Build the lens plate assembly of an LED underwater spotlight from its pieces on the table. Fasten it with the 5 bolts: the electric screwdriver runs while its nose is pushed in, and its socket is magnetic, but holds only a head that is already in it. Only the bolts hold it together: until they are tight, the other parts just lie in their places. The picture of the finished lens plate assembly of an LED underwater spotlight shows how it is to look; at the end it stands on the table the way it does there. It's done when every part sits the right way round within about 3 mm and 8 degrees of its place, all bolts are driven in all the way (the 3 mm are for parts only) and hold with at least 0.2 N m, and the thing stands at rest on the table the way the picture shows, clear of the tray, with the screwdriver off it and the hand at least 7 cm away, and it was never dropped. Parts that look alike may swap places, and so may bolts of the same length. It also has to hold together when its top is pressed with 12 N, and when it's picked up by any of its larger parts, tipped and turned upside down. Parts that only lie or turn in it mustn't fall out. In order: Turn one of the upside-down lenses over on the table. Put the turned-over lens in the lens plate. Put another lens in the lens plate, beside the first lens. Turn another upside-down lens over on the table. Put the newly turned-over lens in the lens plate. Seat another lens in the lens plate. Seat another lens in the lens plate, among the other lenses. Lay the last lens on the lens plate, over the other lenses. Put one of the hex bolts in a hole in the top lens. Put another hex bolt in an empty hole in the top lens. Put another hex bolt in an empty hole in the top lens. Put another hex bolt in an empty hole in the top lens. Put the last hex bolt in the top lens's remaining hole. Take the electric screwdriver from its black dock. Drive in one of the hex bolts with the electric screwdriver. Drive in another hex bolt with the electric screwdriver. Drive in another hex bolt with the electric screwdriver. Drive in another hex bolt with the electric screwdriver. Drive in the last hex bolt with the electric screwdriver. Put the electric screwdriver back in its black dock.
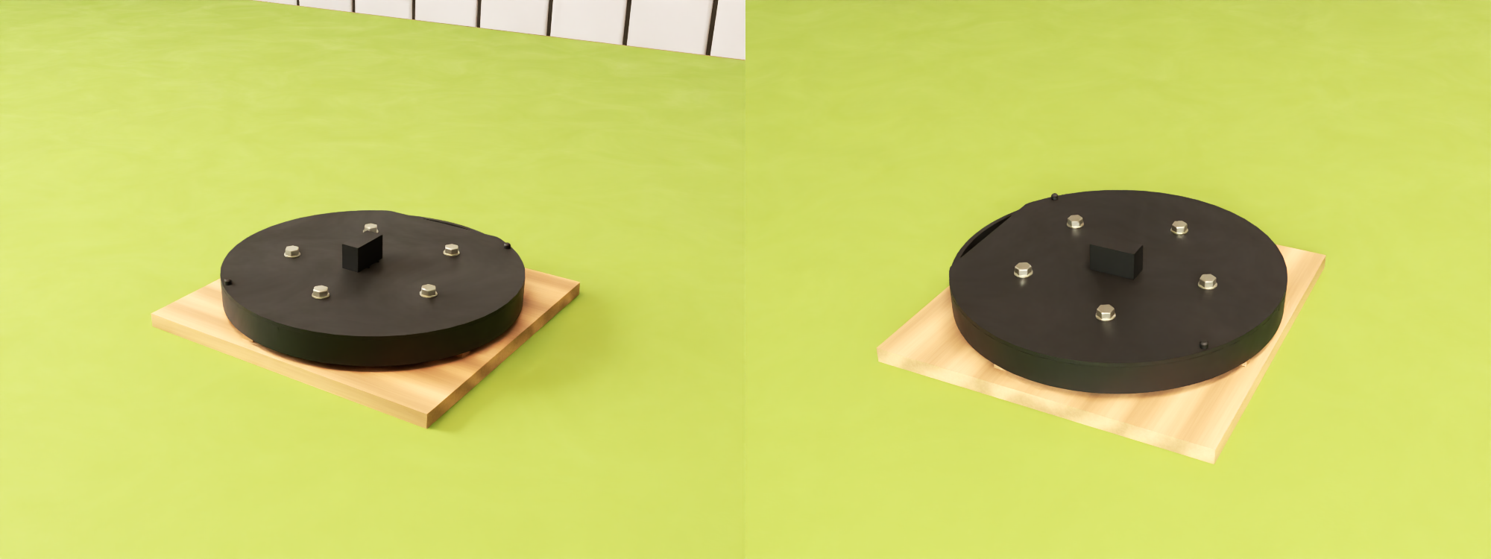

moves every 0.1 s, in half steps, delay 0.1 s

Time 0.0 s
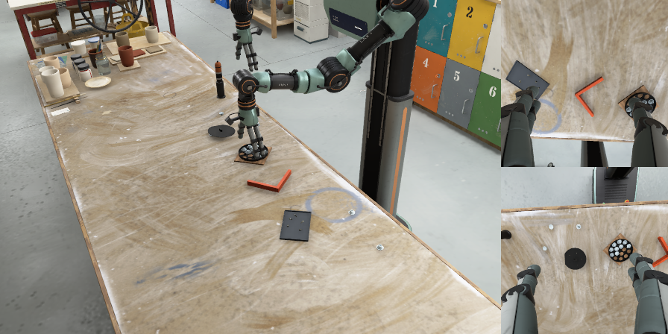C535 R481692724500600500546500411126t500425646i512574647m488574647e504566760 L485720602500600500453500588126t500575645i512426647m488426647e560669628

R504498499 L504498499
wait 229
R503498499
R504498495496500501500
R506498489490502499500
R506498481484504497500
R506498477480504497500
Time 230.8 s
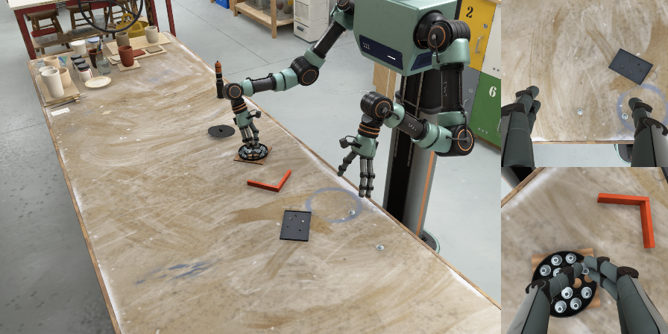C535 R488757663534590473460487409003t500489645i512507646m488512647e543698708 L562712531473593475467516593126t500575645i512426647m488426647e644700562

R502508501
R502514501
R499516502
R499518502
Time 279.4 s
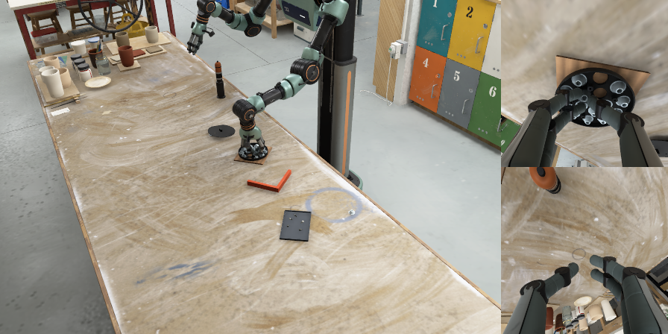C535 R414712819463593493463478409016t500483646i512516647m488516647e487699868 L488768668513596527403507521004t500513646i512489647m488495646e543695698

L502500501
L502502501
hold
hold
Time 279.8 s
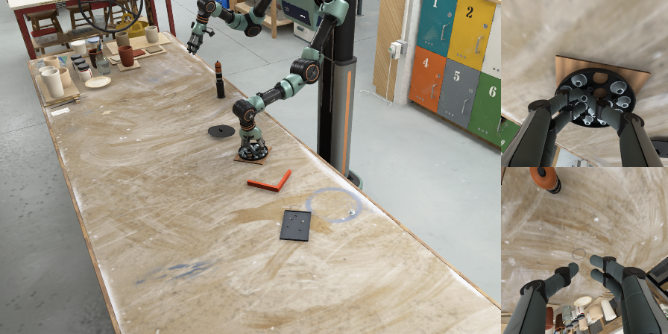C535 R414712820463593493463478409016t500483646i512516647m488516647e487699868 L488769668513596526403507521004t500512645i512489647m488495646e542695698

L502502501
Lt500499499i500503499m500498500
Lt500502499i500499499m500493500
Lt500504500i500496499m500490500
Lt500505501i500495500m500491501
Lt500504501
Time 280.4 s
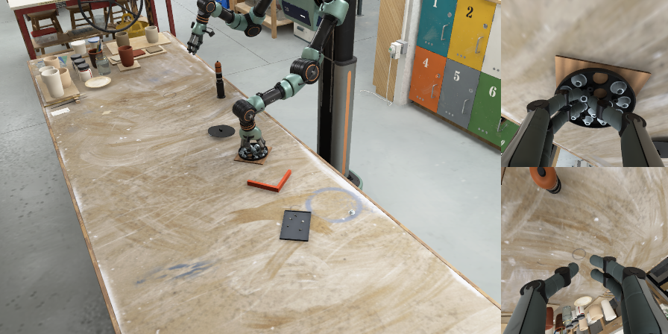C535 R414712819463593493463478409016t500483646i512516647m488516647e487699868 L488769668513596526403507521008t500514645i512488646m488490646e542695698

Lt500502500i500495501
Li500495501m500499500
hold
Lm500499500
Li500497501
hold
hold
Lm500499500
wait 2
L504496501m500499500
L504492501
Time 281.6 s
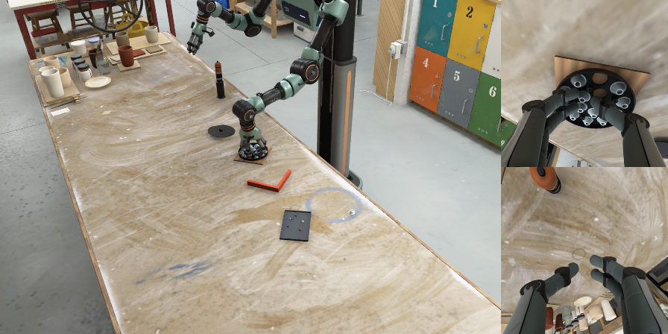C535 R414712819463593493463478409016t500483646i512516647m488516647e487699868 L487769668513596526403507521016t500517645i512484646m488484646e542695698

L502490501i500498501
L501488503496500501500i500501500
L503486503487502502500i500502499
L504486506478502503500
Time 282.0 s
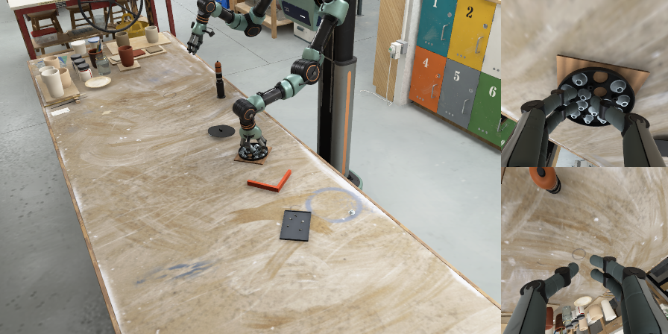C535 R414712819463593493463478409016t500483646i512516647m488516647e487699868 L488768668513596525402507521018t500517645i512481647m488484646e544696699

L507488504469502505500
L506490506467502506500i500501500
L504492506473502504500
L503492503482502503500
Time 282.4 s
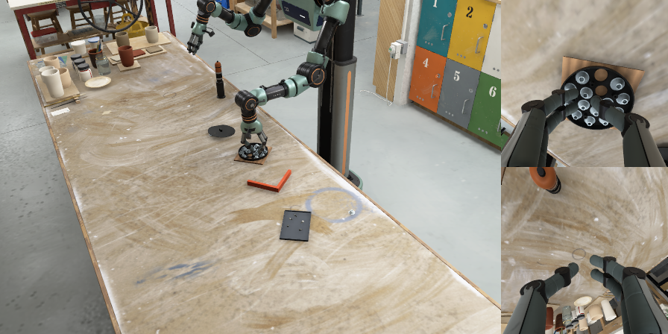C535 R414712819463593493463478409016t500483646i512516647m488516647e487699868 L488766669510599506403508521017t500517645i512483646m488484646e550703706

hold
hold
hold
hold
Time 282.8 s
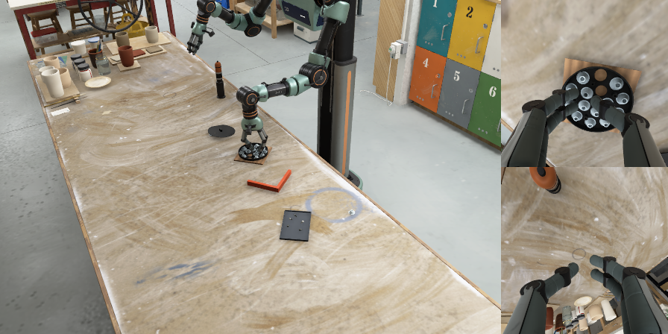C535 R414712819463593493463478409016t500483646i512516647m488516647e487699868 L489765669509600498403509521017t500517645i512484646m488484646e552705710

hold
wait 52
L503498499498512499500
L501498496496536501500
L502498494494556500500
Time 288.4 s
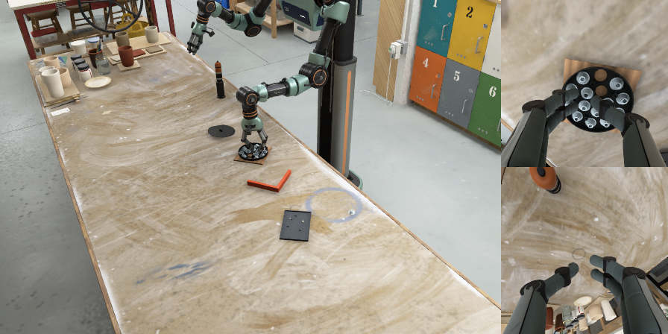C535 R414712819463593493463478409016t500483646i512516647m488516647e487699868 L489765669509600498403509524017t500517645i512484646m488484646e552705710

L504498493494564500500
L506498494494564500500
L506498494493564502500
L506500494493566502500
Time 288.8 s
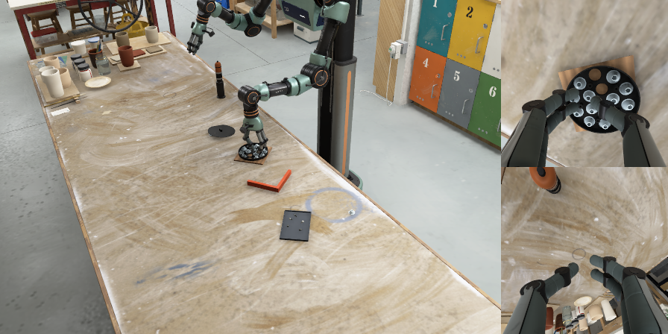C535 R414712819463593493463478409016t500483646i512516647m488516647e487699868 L489765667506599490421511560017t500517645i512484646m488484646e554706712

L507498492492564504500
L507498492492562504500
L506500494495556503500
L506504496497542503500
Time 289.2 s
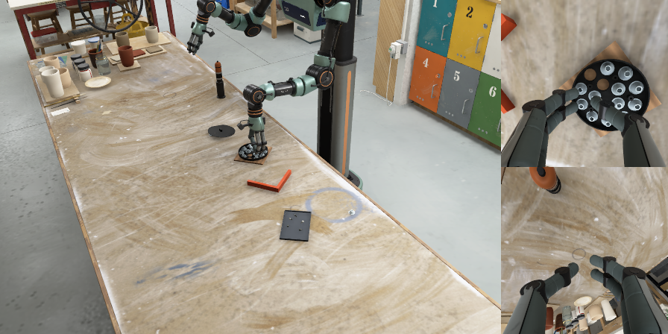C535 R414712819463593493463478409016t500483646i512516647m488516647e487699868 L490765665498599484456514589017t500517645i512484646m488484646e560709713

L503506497
L503508499500506500500
L502504501
L502502501
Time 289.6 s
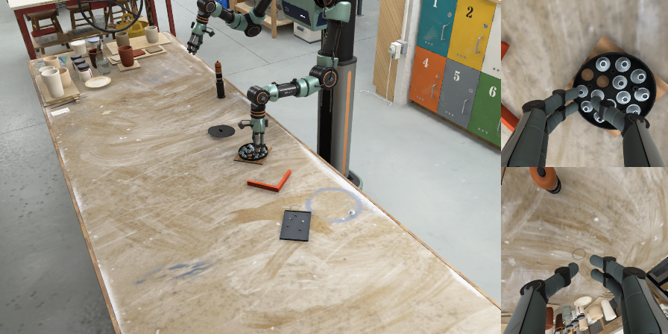C535 R414712819463593493463478409016t500483646i512516647m488516647e487699868 L490766664494598483474515595017t500517645i512484646m488484646e563709713

L499500502
L499500502
L499500502
L499500502
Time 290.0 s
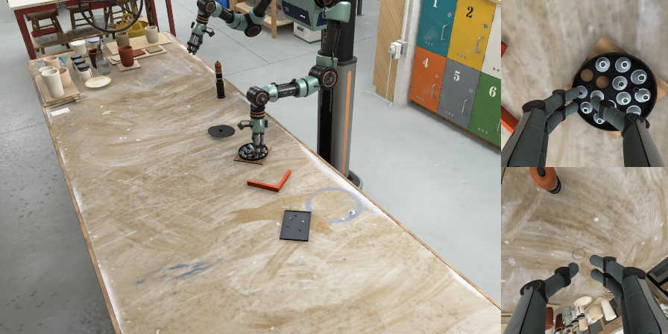C535 R414712819463593493463478409016t500483646i512516647m488516647e487699868 L490767664495598483474515595017t500517645i512484646m488484646e562709713

L497500501t500500501
L498502499
L499502497
L503502497
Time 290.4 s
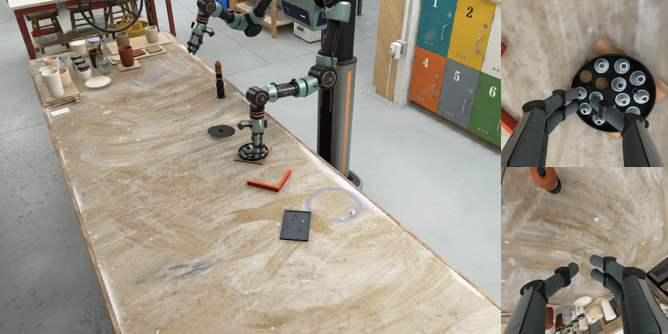C535 R414712819463593493463478409016t500483646i512516647m488516647e487699868 L489767664494598483474515595016t500517645i512484646m488484646e562709713

L506502496
L509502499t500501500
L510502501
L507502504
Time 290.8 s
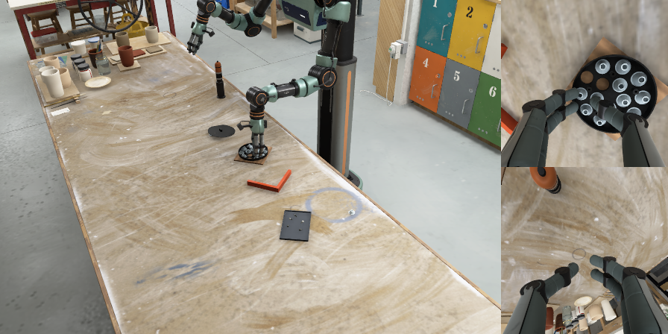C535 R414712820463593493463478409016t500483646i512516647m488516647e487699868 L489767664494598483474514595016t500517646i512484646m488484646e562709713

L504502506
L502502507
L501500504t500502501
L497500501
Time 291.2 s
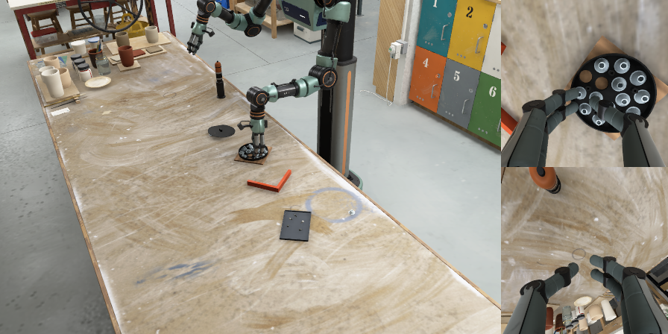C535 R414712819463593493463478409016t500483646i512516647m488516647e487699868 L489767665494598483473515595015t500515645i512484646m488484646e562709713

L497500497t500503501
L497502495t500503501
L502502494t500504501
L504502495
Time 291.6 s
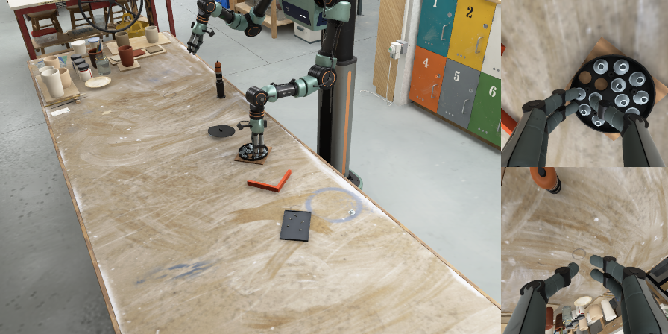C535 R414712820463593493463478409016t500483646i512516647m488516647e487699868 L489767664494598483474515595015t500516645i512484646m488484646e561709713

L508502496
L509502499
L508502502t500502501
L504502506
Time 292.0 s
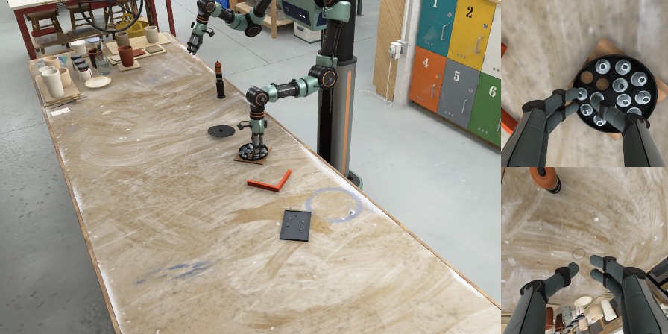C535 R414712820463593493463478409016t500483646i512516647m488516647e487699868 L489767664494598484474514595017t500518645i512484646m488484646e562709713

L502502507
L500502506
L499504504
L498500499t500503502
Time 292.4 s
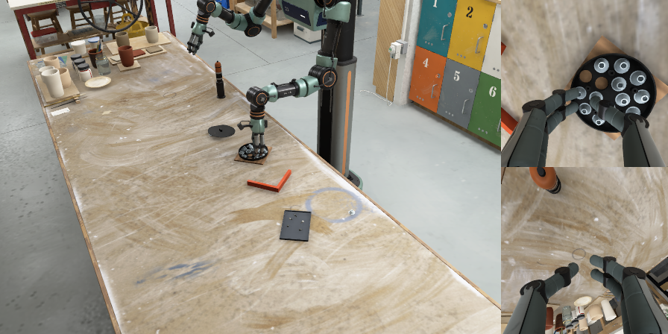C535 R414712819463593493463478409016t500483646i512516647m488516647e487699868 L489767665494598483474515595016t500516645i512484646m488484646e562709713

L499494496t500504502
L501488498503500499500
L499486508506500494500
L499488516509500490500t500499499
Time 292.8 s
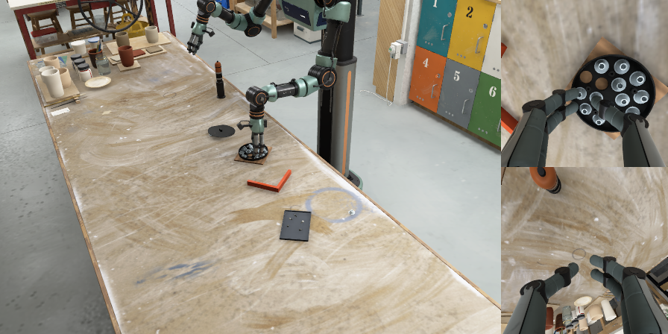C535 R414712819463593493463478409016t500483646i512516647m488516647e487699868 L489766664495599484474514595018t500519646i512484646m488484646e561709713

L498494518512500489500t500498499
L498498514509500490500
hold
L501498503
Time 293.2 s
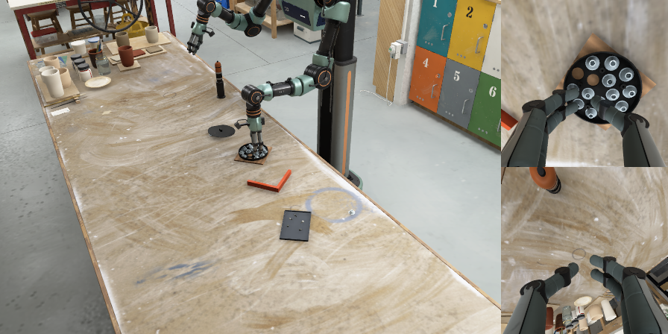C535 R414712819463593493463478409016t500483646i512516647m488516647e487699868 L489765668502600491475509596017t500518646i512484646m488484646e557707712

hold
hold
hold
hold
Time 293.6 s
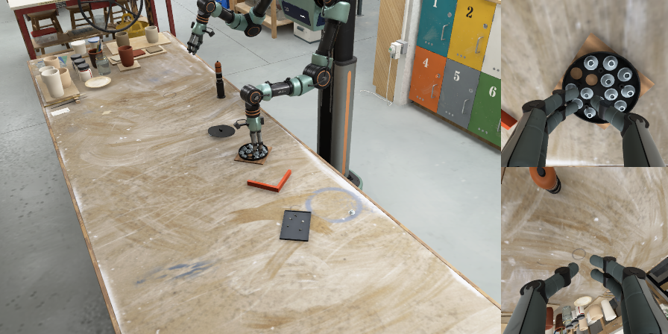C535 R414712819463593493463478409016t500483646i512516647m488516647e487699868 L489765668503600491475509596017t500518646i512484646m488484646e556707712

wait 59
L502496501500502500500
L503486499502508501500
L507476498502516501500
L517470487502526501500
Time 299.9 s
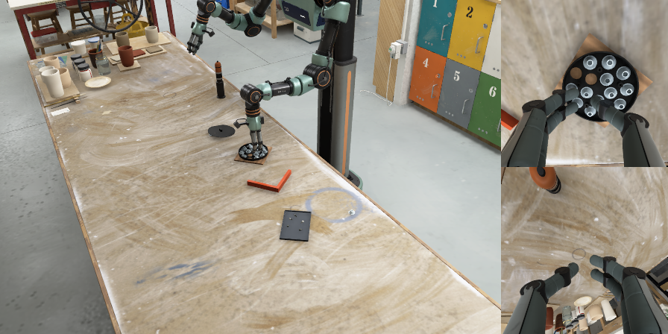C535 R414712819463593493463478409016t500483646i512516647m488516647e487699868 L489763668502600492478508597017t500518646i512484646m488484646e556707712

L531470475504532499500
L548474457506536500500
L562480440506538500500
L573490431504538501500
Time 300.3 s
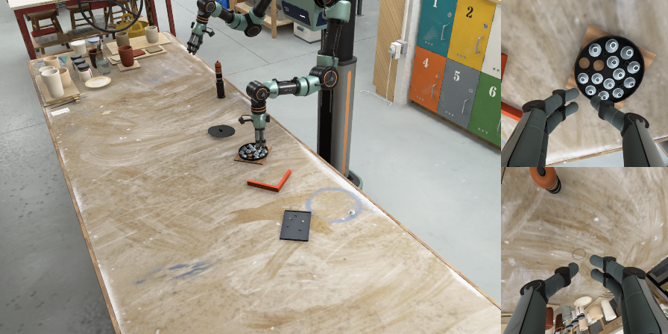C535 R414712820463593493463478409016t500483646i512516647m488516647e487699868 L496758661501600495501505600017t500518646i512484646m488484646e562707706

L576496430504534501500
L580496429504534499500
L579494431504534499500
L584496429505534497500
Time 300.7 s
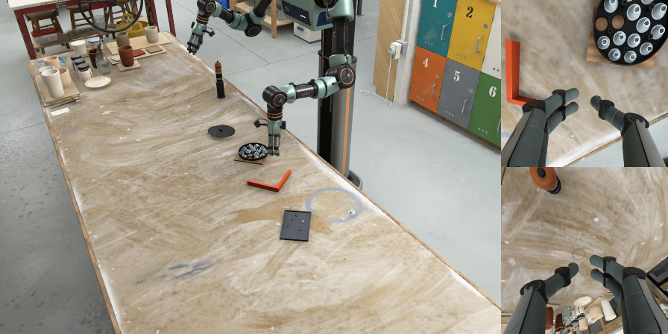C535 R414712819463593493463478409016t500483646i512516647m488516647e487699868 L511757647500600498526502596017t500518646i512484646m488484646e577702693

L582498428504534499500
L580502429503534499500
L577502431503534499500
L575500432503532497500
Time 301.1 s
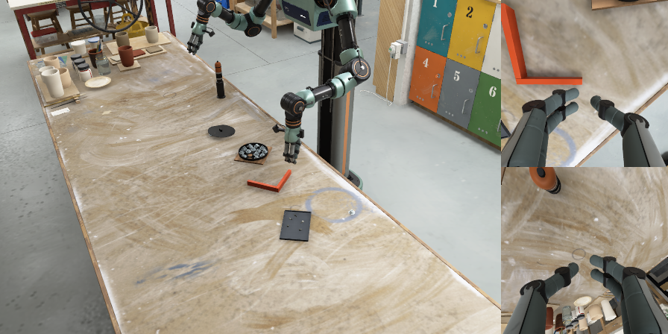C535 R414712819463593493463478409016t500483646i512516647m488516647e487699868 L527758632500600501549499587017t500518646i512484646m488484646e589693682

L576496430503534497500
L577496431503534499500
L579496431503534499500
L571496439501528496500
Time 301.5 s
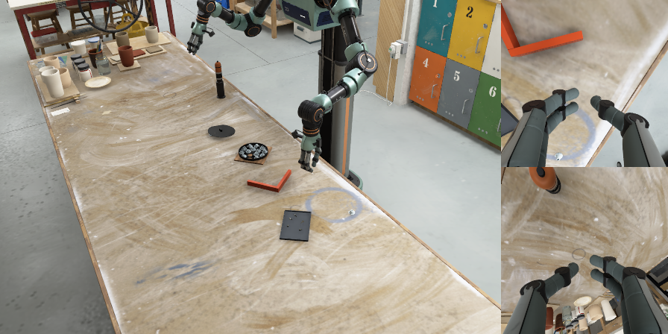C535 R414712819463593493463478409016t500483646i512516647m488516647e487699868 L543758617502600503568496573017t500518646i512484646m488484646e593685675

L559494450501524498500
L543496464501518498500
L527498482501512498500
L513498494
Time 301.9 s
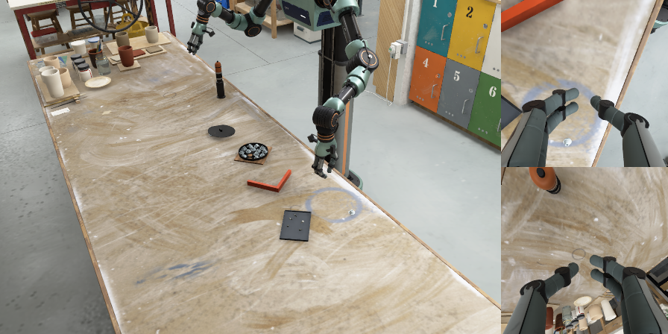C535 R414712819463593493463478409016t500483646i512516647m488516647e487699868 L554757608504600504579494561017t500518646i512484646m488484646e593680672

hold
hold
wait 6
B500503500
B501513500
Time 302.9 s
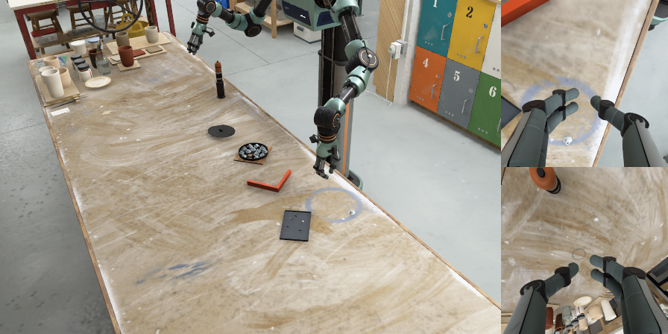C535 R414712819463593493463478409016t500483646i512516647m488516647e487699868 L555757607505600504580494560017t500518646i512484646m488484646e593680671

B502528500
B503542501
B504553501
B504560501
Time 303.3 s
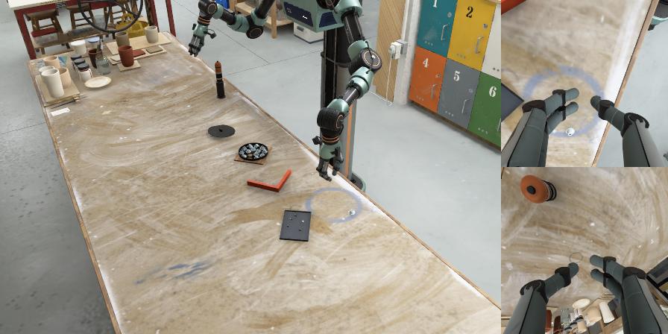C535 R417713812464593492463478410016t500483646i512516647m488516647e490699859 L558756599505600503580494560017t500518646i512484646m488484646e597680662

B504563501
B504557501
B504549500
B503537500
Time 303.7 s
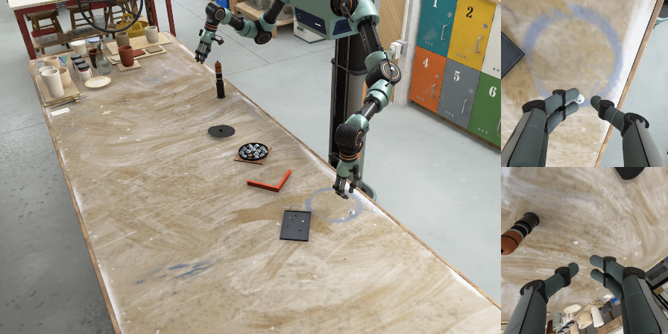C535 R428712786463593493464479409016t500483646i512516647m488516647e500699836 L570758574505600504579494560017t500518646i512484646m488484646e607680639

B502522500
hold
hold
hold
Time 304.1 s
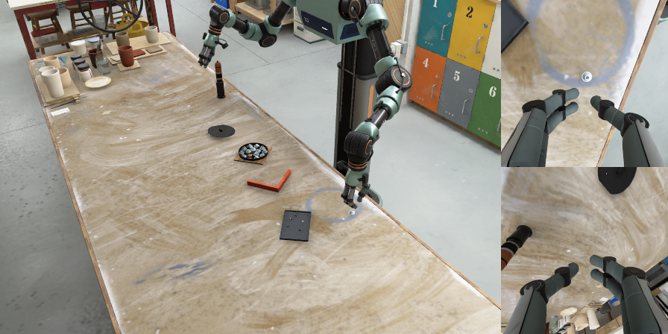C535 R432712776463593493464479409016t500483646i512516647m488516647e504699826 L573758564505600504579494560017t500518646i512484646m488484646e611680629

L501496503
hold
hold
hold
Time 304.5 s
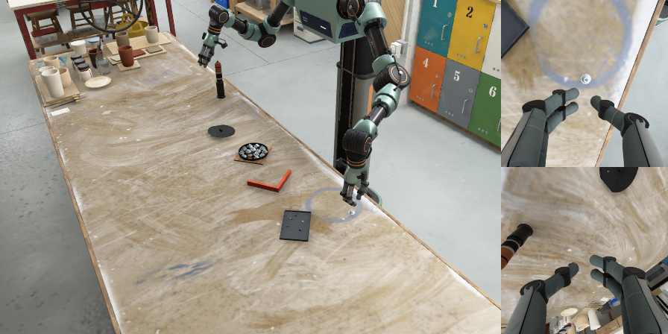C535 R432712777463593492464478409016t500483646i512516647m488516647e504699826 L573757566505600504579494561017t500518646i512484646m488484646e611680630

hold
hold
hold
hold
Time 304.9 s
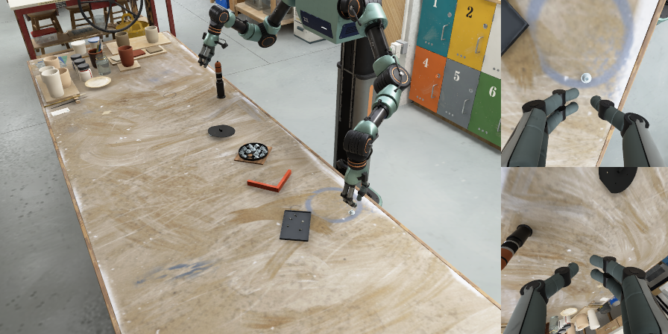C535 R432712777463593493464478409016t500483646i512516647m488516647e504699826 L573757565505600504579494560017t500518646i512484646m488484646e611680630

hold
hold
hold
hold
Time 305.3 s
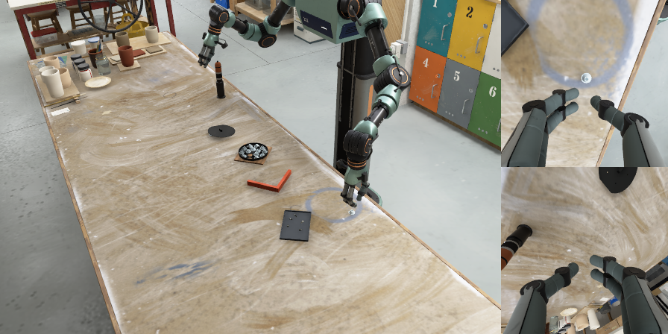C535 R432712777463593493464478409016t500483646i512516647m488516647e504699826 L573757565505600504579494560017t500518646i512484646m488484646e611680630

hold
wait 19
L501502504
L497508508
L495522515
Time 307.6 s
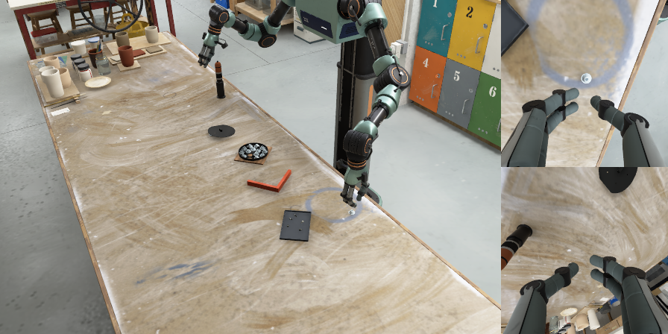C535 R432712777463593493464478409016t500483646i512516647m488516647e504699826 L573758566505600504579494560017t500518646i512484646m488484646e611680630

L492534525
L493540527
L494538523497500501500
L497534516
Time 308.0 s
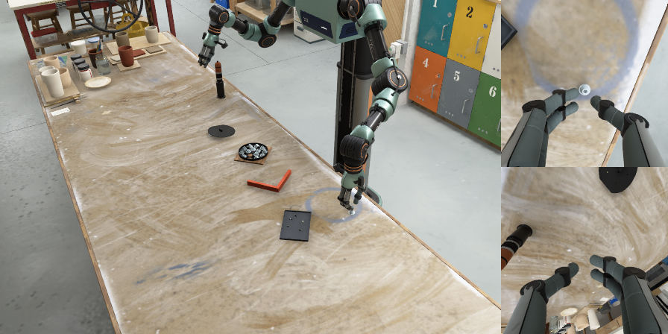C535 R432712777463593493464478409016t500483646i512516647m488516647e504699826 L571765570505600504579494560017t500518646i512484646m488484646e610683632

L499528508
L499520504
L499514502
L499510502
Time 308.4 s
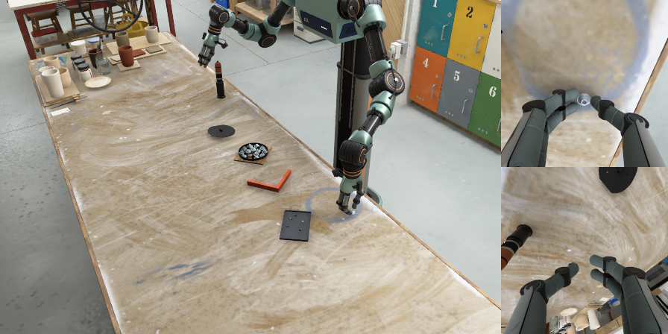C535 R432712777463593493464478409016t500483646i512516647m488516647e504699826 L571771571505600503579494561017t500518646i512484646m488484646e608686634

L499504502
L502502501
hold
hold
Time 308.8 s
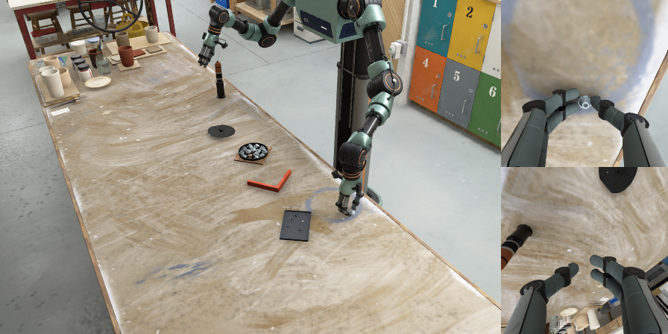C535 R432712777463593493464478409016t500483646i512516647m488516647e504699826 L570772571504600503580495560016t500518646i512484646m488484646e606687634

hold
hold
Lm500500501
hold
hold
hold
hold
hold
hold
Lm500499501
hold
hold
Lm500498500
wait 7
L506498502m500498501
L508498503
L508498503
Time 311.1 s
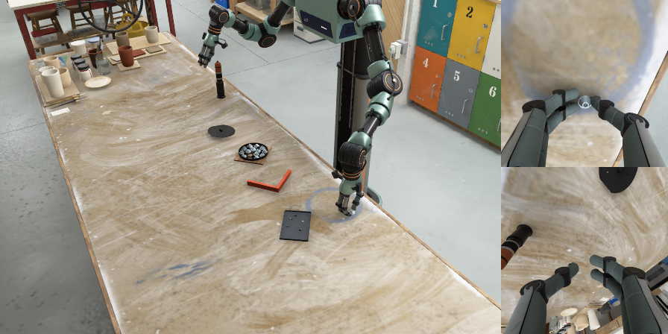C535 R432712777463593493464478409016t500483646i512516647m488516647e504699826 L571772571504600503580495560017t500518646i512484646m488484646e607687634

hold
hold
Lm500501500
hold
hold
Lm500501500
Lm500502500
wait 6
Lm500501499
hold
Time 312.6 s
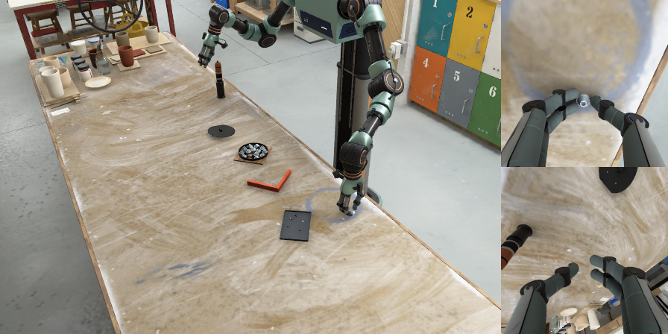C535 R432712777463593493464478409016t500483646i512516647m488516647e504699826 L571772571504600503580495560017t500518646i512484646m488484647e607686634

hold
hold
hold
Lm500499501
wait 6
Lm500499500
hold
hold
hold
hold
Lt500497500i500502500m500502500
Lt500494500i500505500m500504500
Lm500505500
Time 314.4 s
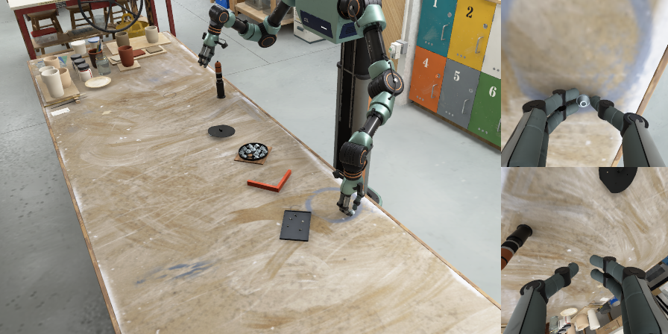C535 R432712777463593493464478409016t500483646i512516647m488516647e504699826 L571772571504600503579495560014t500516646i512485646m488485646e607686634

Lt500494500i500505500m500505500
Lt500500499i500505500m500505500
Lt500500499i500505500m500506499
Li500505500m500507499
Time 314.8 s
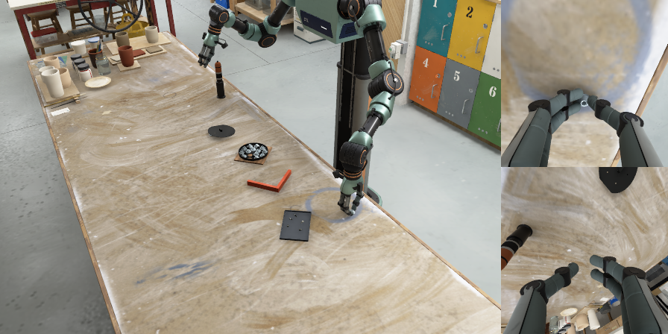C535 R432712777463593493464478409016t500483646i512516647m488516647e504699826 L571772571504600503579495560007t500513646i512491647m488488647e607686634

Li500505500
Lt500497499i500500499m500502499
hold
Lt500495499i500499500m500502499
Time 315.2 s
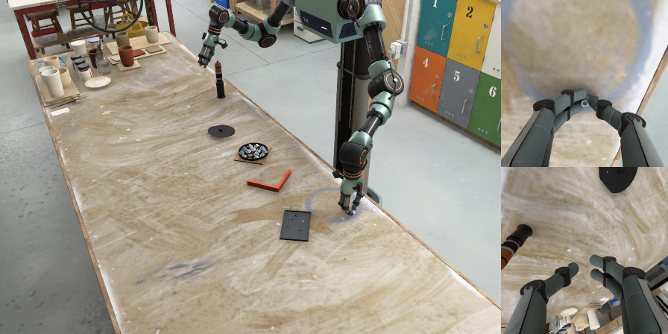C535 R432712777463593493464478409016t500483646i512516647m488516647e504699826 L571772571504600503580495560005t500514646i512494646m488489647e607686634

Lt500496499m500503499
Lt500497499i500501500m500504499
hold
hold
